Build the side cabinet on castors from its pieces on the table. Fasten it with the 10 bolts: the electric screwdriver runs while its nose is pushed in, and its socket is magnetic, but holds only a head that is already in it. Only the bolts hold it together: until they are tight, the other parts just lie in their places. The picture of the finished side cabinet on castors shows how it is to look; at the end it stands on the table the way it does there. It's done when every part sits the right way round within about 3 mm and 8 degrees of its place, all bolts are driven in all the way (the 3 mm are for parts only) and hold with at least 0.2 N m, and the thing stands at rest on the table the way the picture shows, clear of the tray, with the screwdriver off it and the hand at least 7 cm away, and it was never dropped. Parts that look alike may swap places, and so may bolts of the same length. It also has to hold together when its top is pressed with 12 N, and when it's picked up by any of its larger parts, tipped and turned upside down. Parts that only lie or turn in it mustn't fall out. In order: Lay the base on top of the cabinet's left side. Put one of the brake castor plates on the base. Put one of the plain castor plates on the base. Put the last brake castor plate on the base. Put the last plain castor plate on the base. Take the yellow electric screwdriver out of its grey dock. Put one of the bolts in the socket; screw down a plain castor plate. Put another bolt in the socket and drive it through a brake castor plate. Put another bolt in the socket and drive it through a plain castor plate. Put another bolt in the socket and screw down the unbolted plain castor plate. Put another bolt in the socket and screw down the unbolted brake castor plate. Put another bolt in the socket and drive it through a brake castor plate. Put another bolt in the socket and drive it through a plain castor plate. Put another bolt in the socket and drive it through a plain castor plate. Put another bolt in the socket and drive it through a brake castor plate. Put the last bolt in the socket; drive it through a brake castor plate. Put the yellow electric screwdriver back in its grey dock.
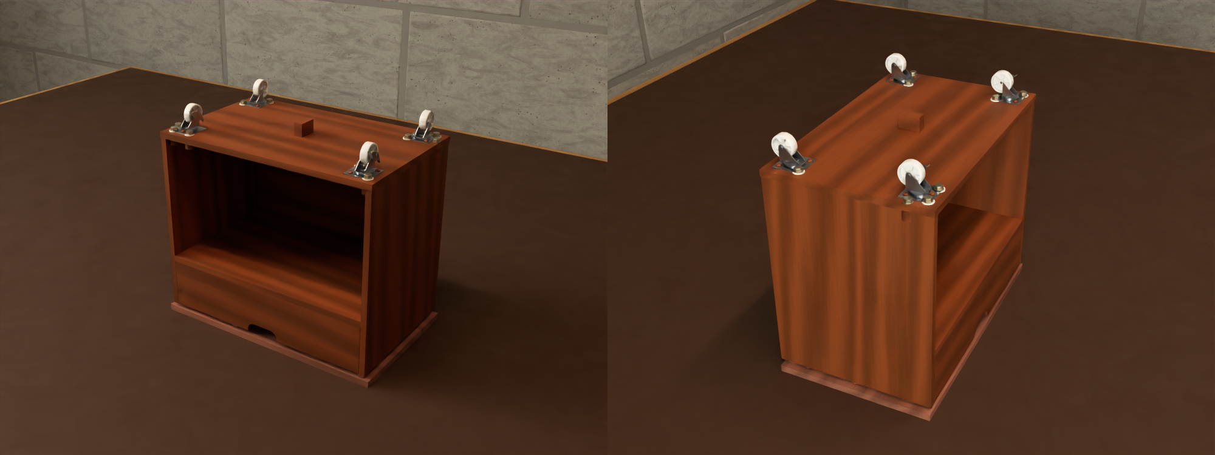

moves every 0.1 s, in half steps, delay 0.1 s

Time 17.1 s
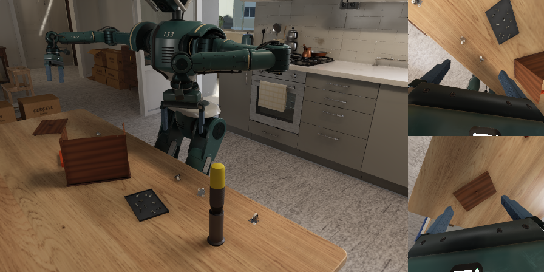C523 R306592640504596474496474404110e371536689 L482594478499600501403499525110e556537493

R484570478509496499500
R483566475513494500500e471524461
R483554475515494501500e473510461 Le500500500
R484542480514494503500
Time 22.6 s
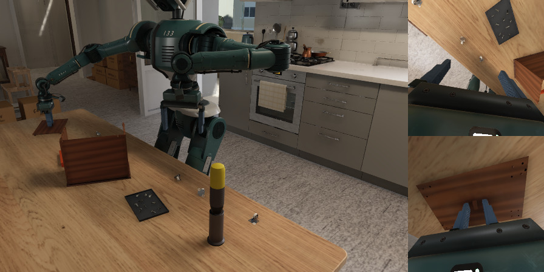C523 R296644627500600501525501403030e355555658 L482594478499600501403499525110e556537493

R500500500
hold
hold
hold
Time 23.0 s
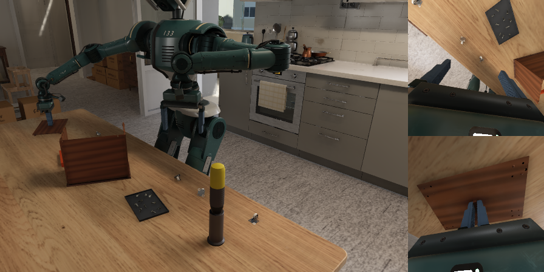C523 R296644627500600501525501403008e355555658 L482594478499600501403499525110e556537493

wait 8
R500494500
R500480500
R504462495500504500500
R516446482500512500500
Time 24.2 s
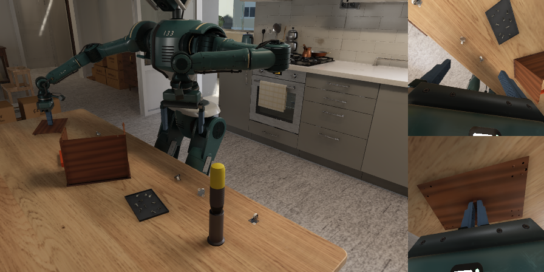C523 R296643627500600501525501403007e356554659 L482594478499600501403499525110e556537493

R532440466500518500500
R547446446500524500500
R558454433500528500500
R563458430500528500500
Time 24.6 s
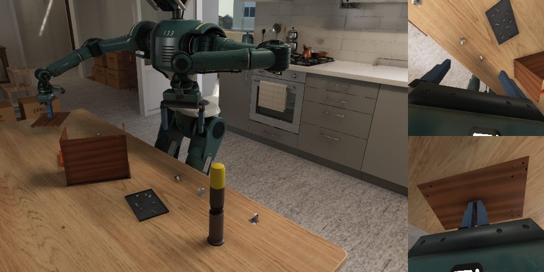C523 R303631620499600501513501401007e356548664 L482594478499600501403499525110e556537493

R565458431498528499500e496482499
R566460427499530497500
R565464425501530498500
R565468420500528500500
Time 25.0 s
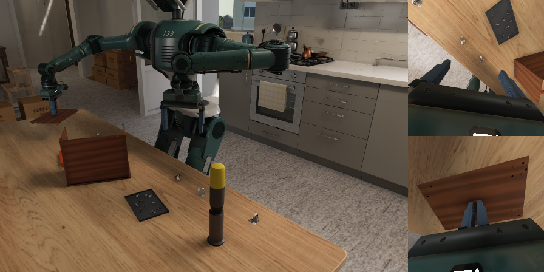C523 R317622604499600501491501400007e356545664 L482594478500600501403499525110e556537493

R565468420500528500500
R566468423500530500500
R566468427498530499500
R568466428499528497500
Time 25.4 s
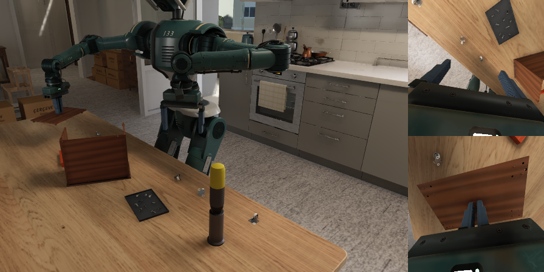C523 R331615587499600501469501405007e353544657 L482594478499600501403499525110e556537493

R569466426501528498500e487492443
R570470424500530500500
R568470422500530500500
R568466423500528500500
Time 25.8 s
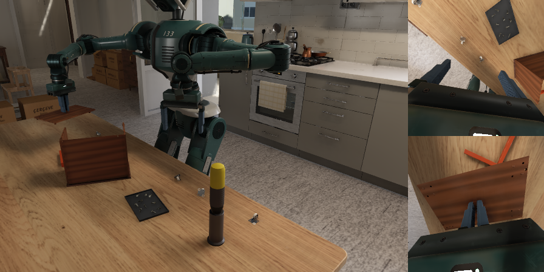C523 R346608571499600501449501414007e351543645 L482594478500600501403499525110e556537493

R567464425500528500500
R566466423498528499500
R564468422498528499500
R566468423500528500500
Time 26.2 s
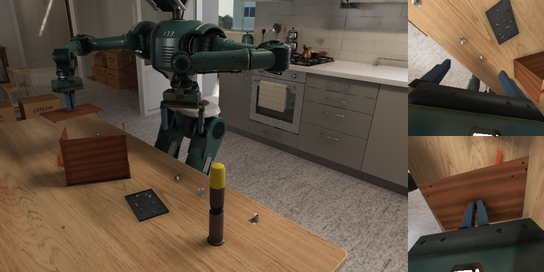C523 R361600554499600501432500427007e350542627 L482594478499600501403499525110e556537493

R569468426500530500500e520482414
R569466426498530499500
R566464427498528499500
R566466427500528500500
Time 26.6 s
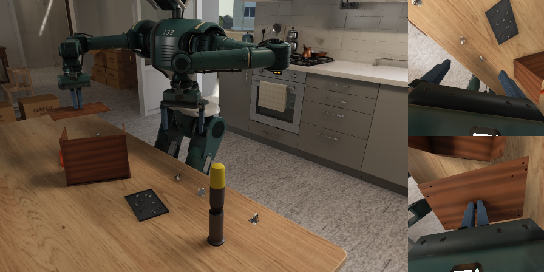C523 R376593537500600501417500444007e355539608 L482594478499600501403499525110e556536492

R565468427500528500500
R566468429500528500500
R561470436498524499500
R546478450497516501500
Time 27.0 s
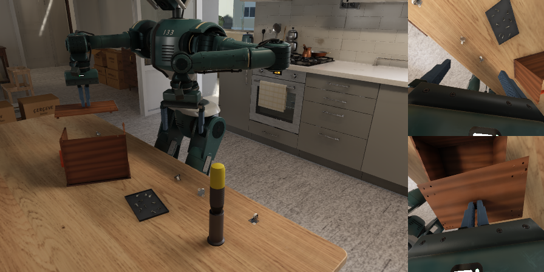C523 R391586521500600501407501464007e364536590 L482594478500600501403499525110e556536492

R528486467500510500500
R511494485
hold
hold
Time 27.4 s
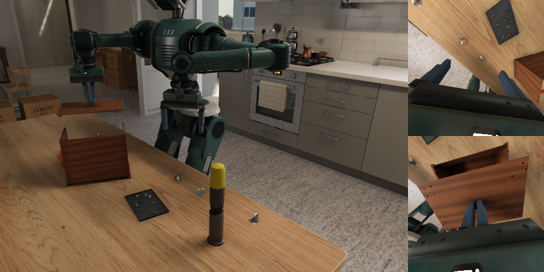C523 R398582513500600501404501472007e371534582 L482594478499600501403499525110e556536492

hold
hold
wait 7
R501504496
R503512491
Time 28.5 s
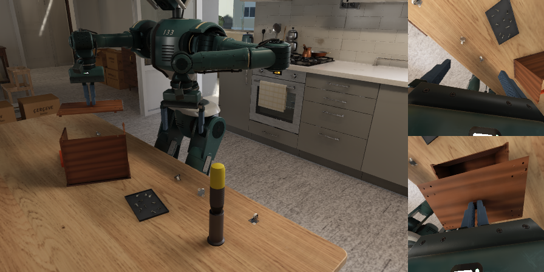C523 R398583513500600501404501472007e371534583 L482594478499600501403499525110e556536493

R505528478
R507544466
R508554463
R509554467497500501500
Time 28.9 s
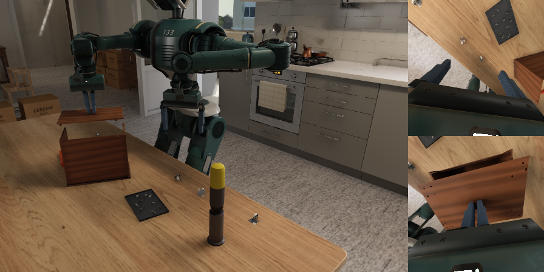C523 R399590508500600501404501472007e374536579 L482594478499600501403499525110e556536493

R508548477
R504534489
R501520498
hold
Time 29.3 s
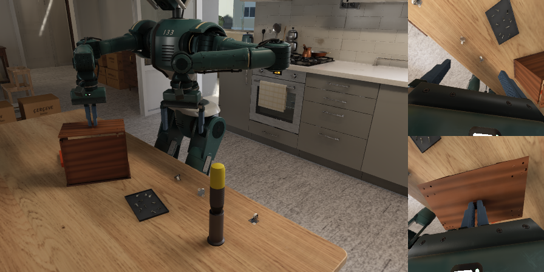C523 R400599504500600500404500472007e379541575 L482594478499600501403499525110e556536493

hold
R500500500
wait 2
R500502500
R500504500
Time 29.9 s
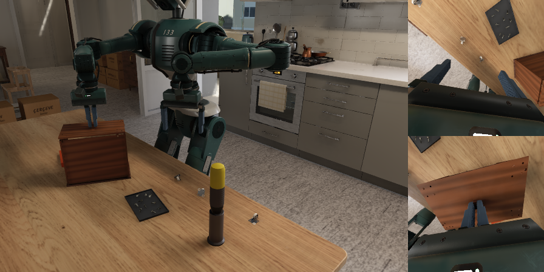C523 R400600504500600500404500472007e379542575 L482594478499600501403499525110e556536493

R499504502
R499504502
R501504503
R502506501
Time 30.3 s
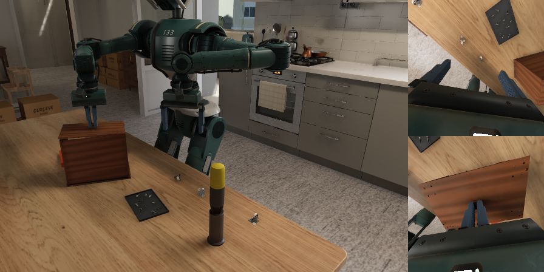C523 R400601504500600500404500472007e378542576 L482594478499600501403499525110e556536493

R500500500
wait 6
R502500501
R503500499
R503502499
R502502501
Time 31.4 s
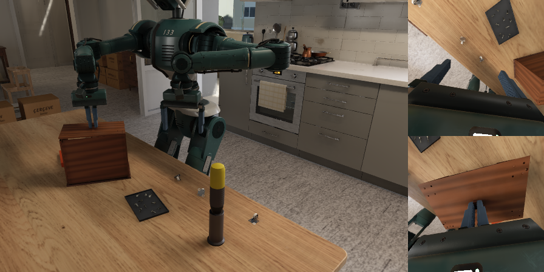C523 R400601504500600500404500472007e379542576 L482594478499600501403499525110e556536493

R501500503
R501500504
R498500506
R496500505
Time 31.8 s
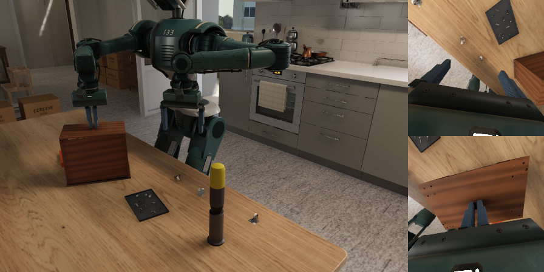C523 R400601504500600500404500472007e378543576 L482594478499600501403499525110e556536493

R495498503
R496498499
R497500497
R499500496
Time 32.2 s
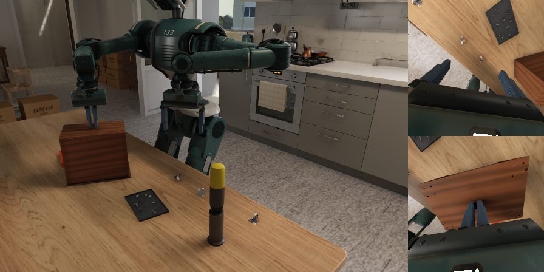C523 R400601504500600500404501472007e378543576 L482594478499600501403499525110e556536493

hold
R501498498
R503498499
hold
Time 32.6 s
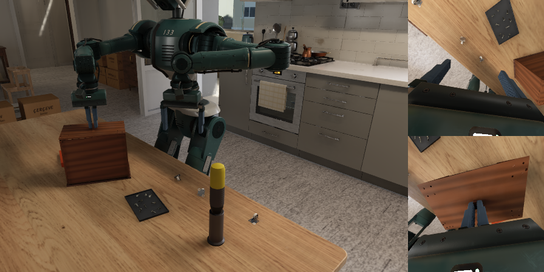C523 R400601504500600500404500472007e379543576 L482594478499600501403499525110e556536493

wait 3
R500500500
R499502502
R501504503
R501504503
R501506503
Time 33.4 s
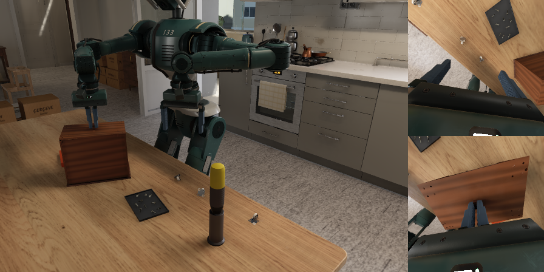C523 R401601504500600500404500472007e379543576 L482594478499600501403499525110e556536493

R501508503
R500500500
R502500501
hold
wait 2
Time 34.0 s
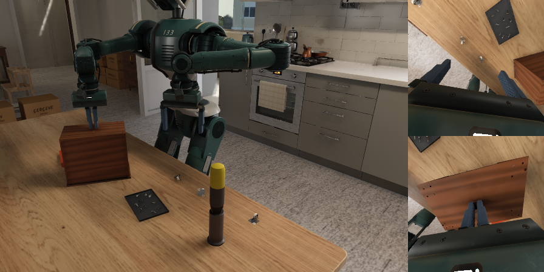C523 R401602504500600500404500472007e378543576 L482594478499600501403499525110e556536493

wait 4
R503500499
hold
R503500503
hold
R501500504
